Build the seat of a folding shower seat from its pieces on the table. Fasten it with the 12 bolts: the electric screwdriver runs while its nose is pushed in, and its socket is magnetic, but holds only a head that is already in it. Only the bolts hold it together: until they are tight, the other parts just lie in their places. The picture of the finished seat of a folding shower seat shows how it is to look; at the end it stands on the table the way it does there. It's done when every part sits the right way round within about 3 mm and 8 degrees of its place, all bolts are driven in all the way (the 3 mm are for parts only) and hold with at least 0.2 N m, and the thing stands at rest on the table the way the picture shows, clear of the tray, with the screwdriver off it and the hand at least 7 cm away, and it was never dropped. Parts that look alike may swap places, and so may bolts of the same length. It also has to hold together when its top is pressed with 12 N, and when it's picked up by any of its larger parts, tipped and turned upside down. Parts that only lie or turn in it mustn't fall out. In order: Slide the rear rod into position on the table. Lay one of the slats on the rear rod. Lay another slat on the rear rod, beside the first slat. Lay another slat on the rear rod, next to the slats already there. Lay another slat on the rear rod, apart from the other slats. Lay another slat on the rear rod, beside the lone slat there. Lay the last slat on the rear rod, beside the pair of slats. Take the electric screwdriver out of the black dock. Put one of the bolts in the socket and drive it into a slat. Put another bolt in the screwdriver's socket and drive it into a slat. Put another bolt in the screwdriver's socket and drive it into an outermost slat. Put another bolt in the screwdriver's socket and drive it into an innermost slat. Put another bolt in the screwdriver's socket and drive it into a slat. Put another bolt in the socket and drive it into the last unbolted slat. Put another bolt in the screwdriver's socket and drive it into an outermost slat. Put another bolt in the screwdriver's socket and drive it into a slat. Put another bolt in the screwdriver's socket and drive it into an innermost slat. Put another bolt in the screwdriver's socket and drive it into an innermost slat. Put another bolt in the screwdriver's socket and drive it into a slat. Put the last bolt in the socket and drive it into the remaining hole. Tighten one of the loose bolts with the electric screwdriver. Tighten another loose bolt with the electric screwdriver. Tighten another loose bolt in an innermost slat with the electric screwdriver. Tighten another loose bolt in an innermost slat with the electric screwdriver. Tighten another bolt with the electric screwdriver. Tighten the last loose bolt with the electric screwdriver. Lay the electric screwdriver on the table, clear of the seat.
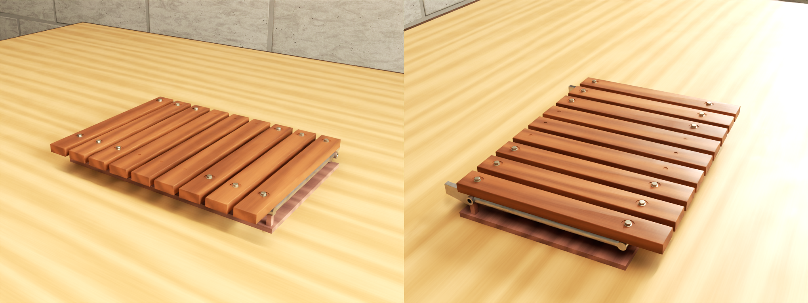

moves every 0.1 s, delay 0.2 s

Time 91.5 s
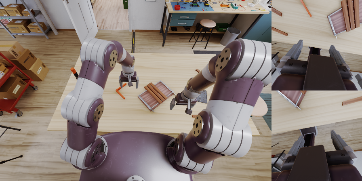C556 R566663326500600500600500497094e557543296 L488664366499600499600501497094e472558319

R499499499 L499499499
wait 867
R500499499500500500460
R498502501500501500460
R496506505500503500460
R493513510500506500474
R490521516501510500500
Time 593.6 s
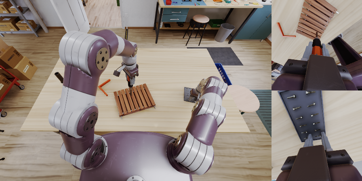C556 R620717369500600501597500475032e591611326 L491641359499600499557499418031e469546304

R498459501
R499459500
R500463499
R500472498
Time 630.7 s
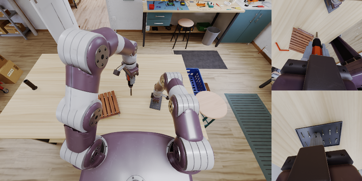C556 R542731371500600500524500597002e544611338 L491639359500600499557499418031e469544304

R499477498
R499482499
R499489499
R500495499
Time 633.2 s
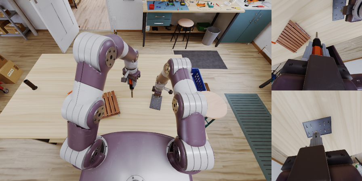C556 R541706372499600509531491595002e543587335 L493654362499600499586500448031e473552312

R486511505520513506500e493513494
R484513503521514509500 Le500500501
R480510502523514512500e489522496
R477506500525513514500 Le501498503
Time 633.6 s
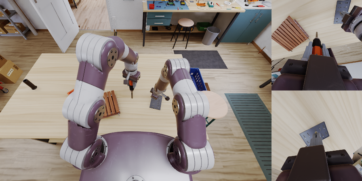C556 R536710375496592538552469580002e540590333 L493655362499600499589500454031e473552313

R475503495524512517500 L500499498500499500500
R471498493524510520500
R465497486522507523500
R461492481521504526500
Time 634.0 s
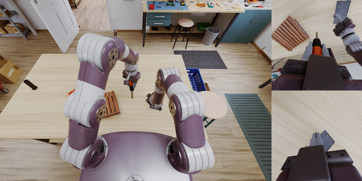C556 R525713374486570570574461554002e533603331 L493656362499600499589500455031e473553314

R461489477519501526500
R464488474517498526500
R466487471515496525500
R467487472513495523500
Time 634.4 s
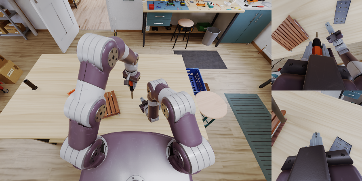C556 R508709365468539586588479543002e523618325 L493656362499600499589500455031e474552314

R471490479510494519500
R476494488507494514500
R481497497504496508500
R487499504502498504500
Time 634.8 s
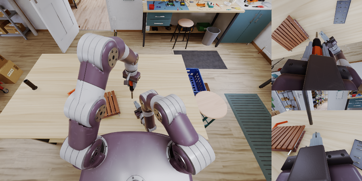C556 R497704357455516588588496547002e517627320 L493656362499600499589500455031e474553314

R492500506
R496500504
L500498499
hold
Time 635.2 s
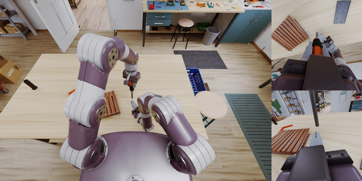C556 R491704359451511587587500549002e514630318 L493656362499600499589500455031e474553314

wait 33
L500499498
L499499496
L499500495
L498501495
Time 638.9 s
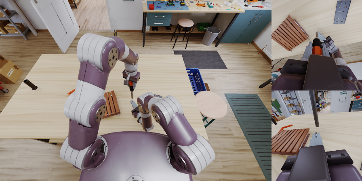C556 R491704359451511587587500549002e514630318 L493657362499600499589500455031e473552314

L498501495
L499500495
L499500496
L499501497
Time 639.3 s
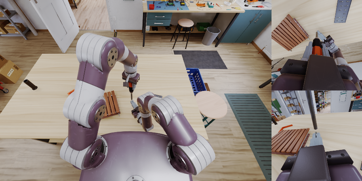C556 R491704359451511587587500549002e514630318 L492658360499600499589500455031e473552313

L500501498
L500500499
L500500499
L501501499
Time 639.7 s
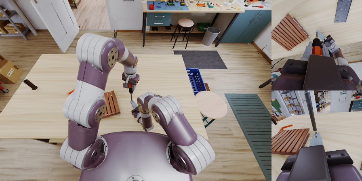C556 R491704359451511587587500549002e514630318 L492659359499600499589500455031e473552313

L501501499
hold
L500500500
L500500500
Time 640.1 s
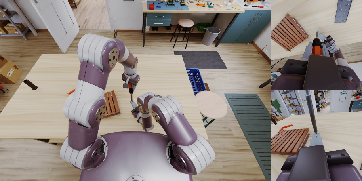C556 R491704359451511587587500549002e514630318 L492660360499600499589500455031e474553314

L500501499
L501501499
L500498499
hold
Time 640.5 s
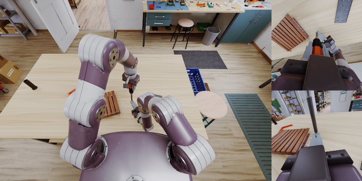C556 R491705359452512587587500549002e514630318 L492660360499600498589500455031e474554315

hold
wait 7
L499499498
hold
L500498497
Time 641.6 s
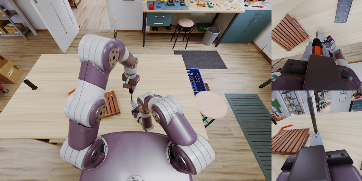C556 R491704359451511587587500549002e514630318 L492660360499600499589500455031e474553315

L501498497
L502499498
L502499499
L502498500
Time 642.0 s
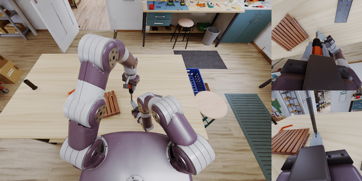C556 R491704359451511587587500549002e514630318 L492660359499600499589500455031e474553314

L501498501
L500499501
L499499500
L498499500501501500500
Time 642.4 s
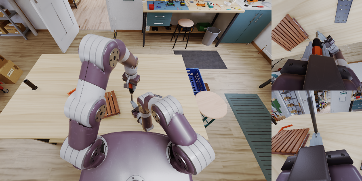C556 R491704359452511587587500549002e514630318 L492660360499600498589500455031e474554315

L499499499501506500500
L500499498500513500500
L501499497500526500500
L501499497500539500500
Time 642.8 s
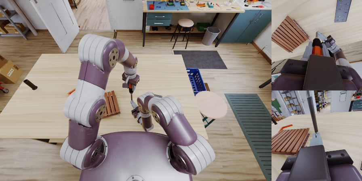C556 R491704359451512587587500549002e514630318 L492660360500600499584500446031e474553315

L500499497500545500500
L500499498500547500500
L500499499500547501500
L500499499500544501500
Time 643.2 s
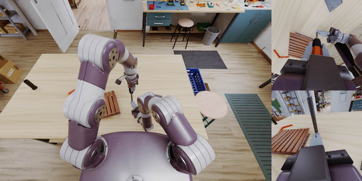C556 R491704359451512587587500549002e514630318 L492660360500600499541499409031e474553314

L501500499500513500500
L500500499500473500500
L500500498501452500500
L500500498501447500500
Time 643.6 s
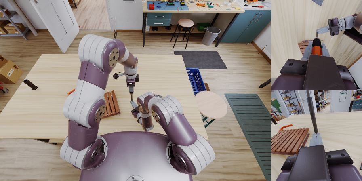C556 R491705359452512587587500549002e514630318 L492660360499600498517498402031e474554315

L501500499500447500500
L500500499500449500500
L500500499500466499500
L500500499500487499500
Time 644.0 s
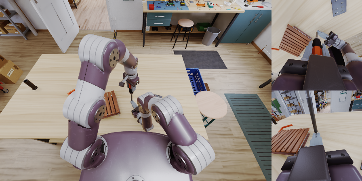C556 R491705359452512587587500549001e514630318 L492661360499600499583501445031e474554314

hold
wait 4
L500498499
L500496499
L500496499
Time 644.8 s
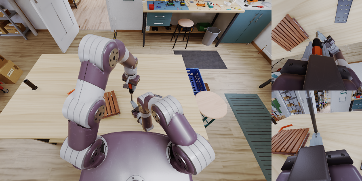C556 R491705359452512587587500549002e514630318 L492660360499600499589500455031e474554314

L500496499
hold
hold
hold
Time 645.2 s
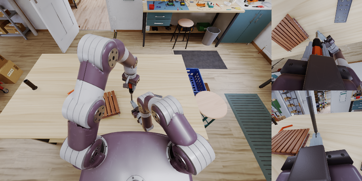C556 R491704359451511587587500549002e514630318 L492660360500600499589500454031e473553314

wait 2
L500499499
L499500499
L499500498
L500500497
L501499497
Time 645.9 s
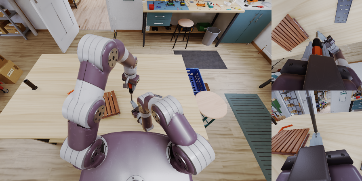C556 R491704359451511587587500549002e514630318 L492660360500600499589500454031e473553314

L502499497
L503499498
L502499500
L502498501
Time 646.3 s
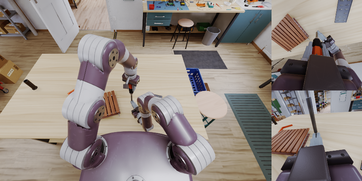C556 R491704359452511587587500549002e514630318 L492660359499600499589501454031e474553314

L500498501
L499499501
L498499500
L498498499500503500500
